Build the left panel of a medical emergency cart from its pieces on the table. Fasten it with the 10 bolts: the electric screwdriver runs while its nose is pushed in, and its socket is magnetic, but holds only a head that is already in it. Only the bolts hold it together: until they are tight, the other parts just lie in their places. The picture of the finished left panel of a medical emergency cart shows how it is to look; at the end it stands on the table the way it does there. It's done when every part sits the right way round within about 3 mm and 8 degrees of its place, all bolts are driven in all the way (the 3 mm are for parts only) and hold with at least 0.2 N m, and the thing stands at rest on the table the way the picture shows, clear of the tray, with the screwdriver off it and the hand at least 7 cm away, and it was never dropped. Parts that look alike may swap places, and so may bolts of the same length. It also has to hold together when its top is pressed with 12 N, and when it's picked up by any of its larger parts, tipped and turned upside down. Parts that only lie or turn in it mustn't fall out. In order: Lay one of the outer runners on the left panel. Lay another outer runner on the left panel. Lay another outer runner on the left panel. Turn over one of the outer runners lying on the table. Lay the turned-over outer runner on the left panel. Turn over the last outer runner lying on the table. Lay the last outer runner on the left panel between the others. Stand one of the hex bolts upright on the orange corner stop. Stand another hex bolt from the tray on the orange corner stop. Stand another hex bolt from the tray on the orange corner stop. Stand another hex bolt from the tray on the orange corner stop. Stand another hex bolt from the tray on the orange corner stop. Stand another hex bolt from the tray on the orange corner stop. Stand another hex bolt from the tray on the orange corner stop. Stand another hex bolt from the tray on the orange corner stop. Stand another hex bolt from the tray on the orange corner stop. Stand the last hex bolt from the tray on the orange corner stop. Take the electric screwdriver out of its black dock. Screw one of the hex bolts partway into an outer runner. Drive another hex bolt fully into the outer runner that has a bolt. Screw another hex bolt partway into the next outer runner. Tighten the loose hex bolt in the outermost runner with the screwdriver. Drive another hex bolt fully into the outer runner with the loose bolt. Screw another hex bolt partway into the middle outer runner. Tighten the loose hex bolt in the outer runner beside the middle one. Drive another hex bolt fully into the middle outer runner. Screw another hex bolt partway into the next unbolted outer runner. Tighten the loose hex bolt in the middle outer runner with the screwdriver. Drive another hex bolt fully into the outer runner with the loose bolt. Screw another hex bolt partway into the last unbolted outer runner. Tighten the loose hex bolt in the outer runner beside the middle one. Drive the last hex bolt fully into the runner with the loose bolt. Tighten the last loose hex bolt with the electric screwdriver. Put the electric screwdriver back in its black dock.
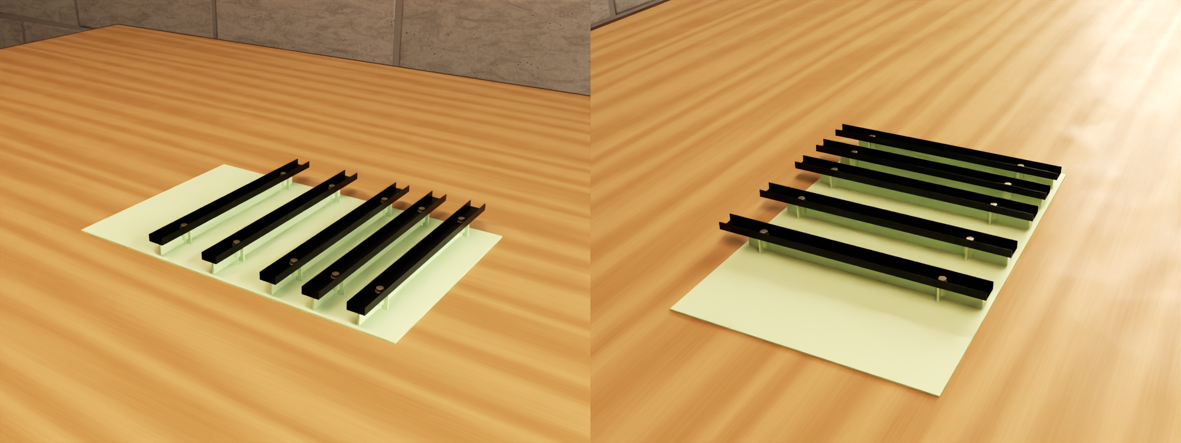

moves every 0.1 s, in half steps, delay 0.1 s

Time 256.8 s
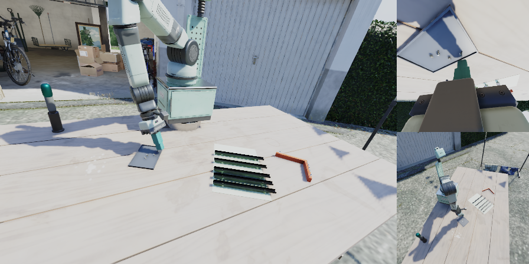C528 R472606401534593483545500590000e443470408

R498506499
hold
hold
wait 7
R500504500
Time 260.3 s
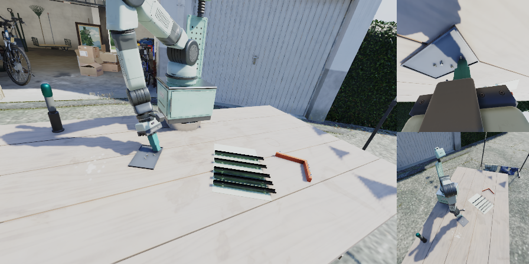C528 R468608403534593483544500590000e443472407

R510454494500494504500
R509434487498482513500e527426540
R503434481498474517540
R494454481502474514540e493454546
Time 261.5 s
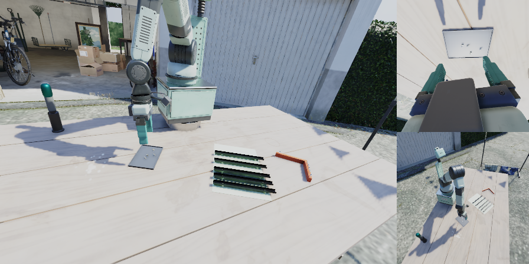C528 R459586391509600496490505599090e472450413

R489504495504482511500
R493504496503488508500
R496506500503492504500
R497506501
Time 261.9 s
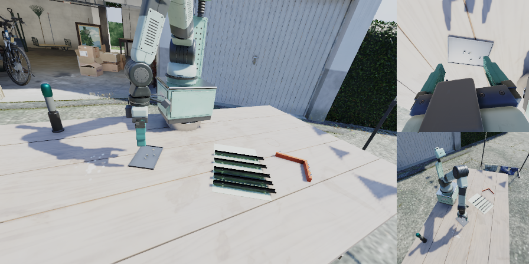C528 R456587389501600499475501597090e478452411

R499504502
hold
hold
hold
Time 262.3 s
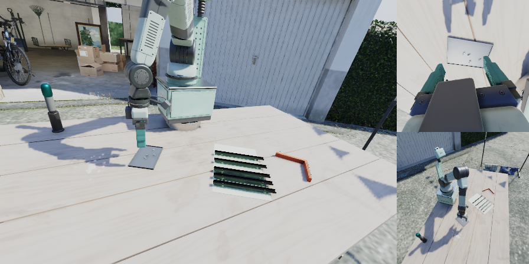C528 R456588389500600500473500596090e478453410

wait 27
R500500500500500500460
R501498503498508499460
R504492506498522499460
R510492516497540496460
R515498528495556493460
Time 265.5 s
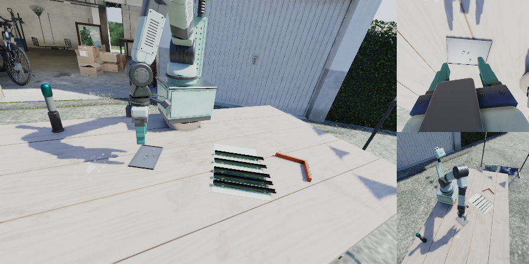C528 R457586390501600499485501599059e478452411

R517502538496564491465
R519506543496566489500
R515510537496556489500
R509510527499538493500
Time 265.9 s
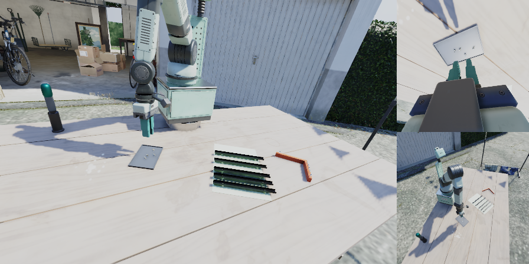C528 R460587398506600494533504594017e468449415

R505512521501528494500
R505512516501524494500
R505512512498526495500
R504518509498530495500
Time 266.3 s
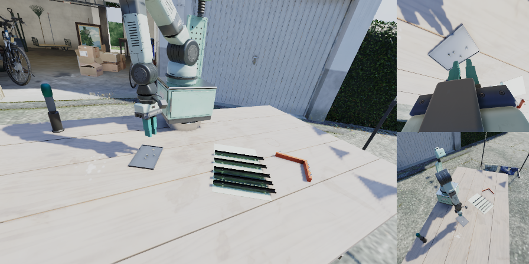C528 R462590403509599492555502583017e439454425

R503524508499530493500
R504526506500520496500
R504520502499508497500
R502516501
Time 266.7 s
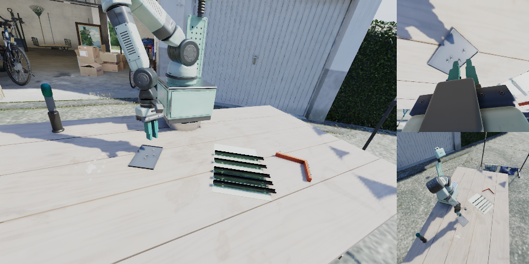C528 R463595404511599490568500574017e426463428

R502512501
R501508503
R501506503
hold
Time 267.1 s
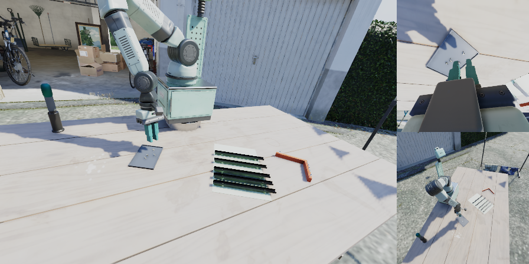C528 R463597405511599489568500574017e424466427

R500502500
hold
hold
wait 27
R506506496500496500500
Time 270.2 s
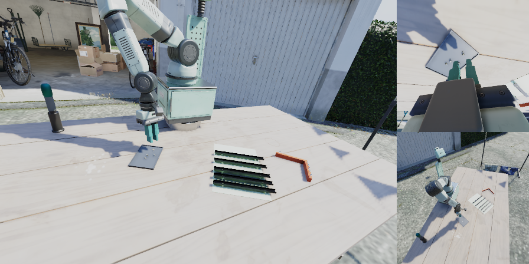C528 R463598405511599489568500574017e423467427

R514514489500492500500
R515522487500492500500
R511528492500494500500
R506526496500496500500
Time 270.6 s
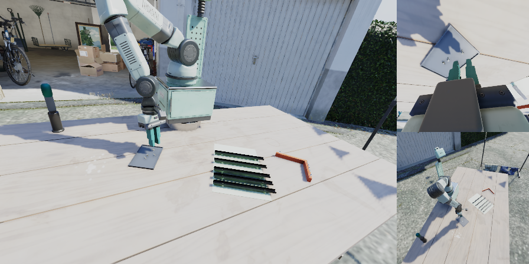C528 R465601403512599490564500577017e424470424

R501518498
R498510499
R498506499
hold
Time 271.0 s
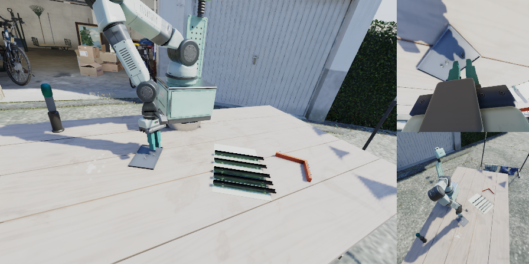C528 R466605402512599490563500578017e422475422

hold
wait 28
R500502500500500500495
R504506502
R505510503
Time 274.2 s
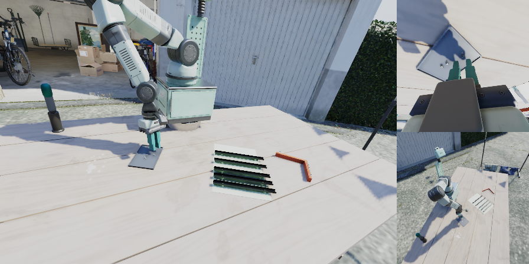C528 R466606402512599490563500578012e421476422

R504510502
R500508500
R498504499
R500504500
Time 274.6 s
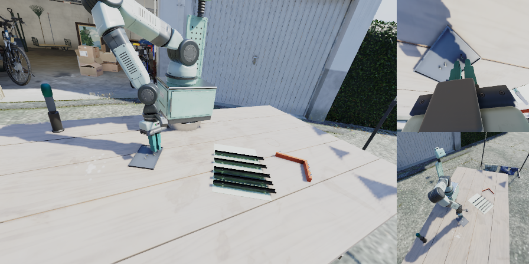C528 R466607402512599490563500578012e420479421

hold
hold
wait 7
R500504500
R499508502
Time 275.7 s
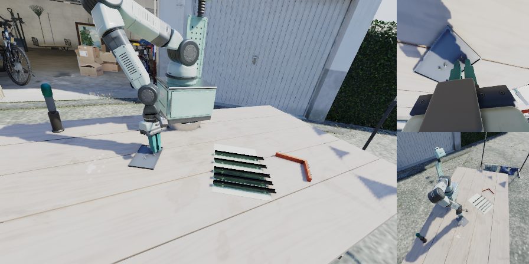C528 R466608402512599490563500578012e420480421

R499506502
hold
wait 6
R500502500500500500497
hold
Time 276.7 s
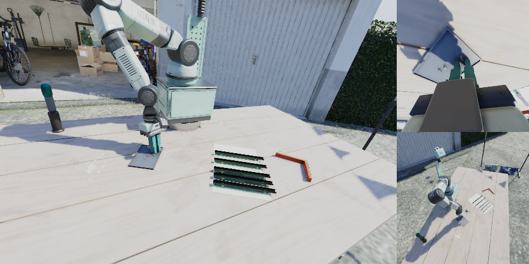C528 R466609403512599490563500578012e419481421

R500500500500500500507
R500500500500500500497
hold
R500500500500500500497
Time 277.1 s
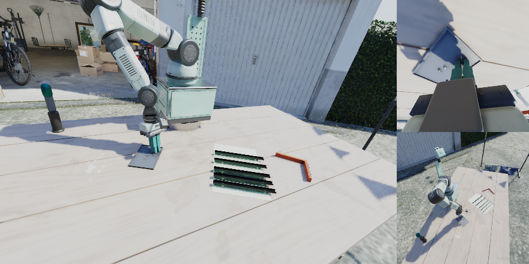C528 R466609403512599490563500578009e419481421

hold
hold
hold
hold
R500500500500500500507
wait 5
R500496500
R498478499
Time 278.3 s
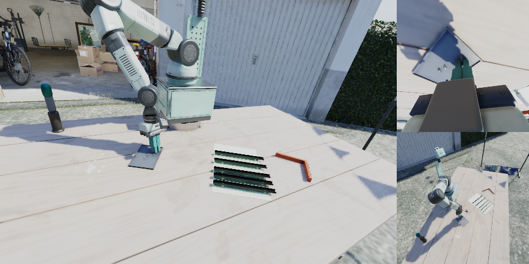C528 R466609403512599490563500578005e419481421

R501458498498496499500
R507446495491472496500
R513442493485446490500
R516450490483432489500
